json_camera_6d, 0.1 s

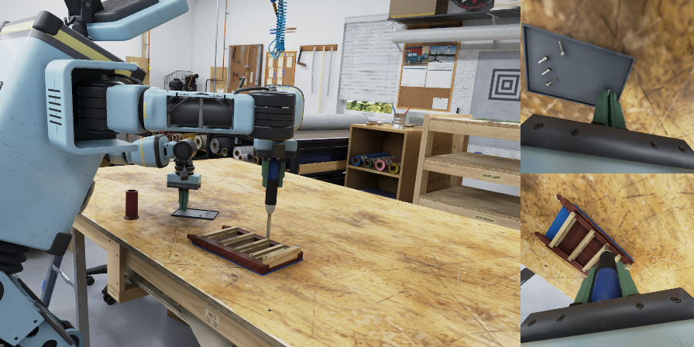R 33 25 1209, -7 98 18, 97 3 23, 32. L -274 120 1559, -7 98 19, -99 -8 7, 2. Base. Camera 447, 6 -98 -19
{"right": {"position": [0.033, 0.025, 1.209], "rotation": [-0.221, -0.195, 0.956, 0.973, 0.027, 0.230], "gripper": 0.032}, "left": {"position": [-0.274, 0.120, 1.559], "rotation": [-0.083, 0.189, -0.979, -0.994, -0.084, 0.068], "gripper": 0.002}, "base": [0.000, 0.000, 0.000]}

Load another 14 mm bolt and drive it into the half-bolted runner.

{"right": {"position": [0.032, 0.029, 1.210], "rotation": [-0.221, -0.194, 0.956, 0.973, 0.023, 0.230], "gripper": 0.000}, "left": {"position": [-0.274, 0.120, 1.559], "rotation": [-0.083, 0.189, -0.979, -0.994, -0.084, 0.068], "gripper": 0.003}, "base": [0.000, 0.000, 0.000]}
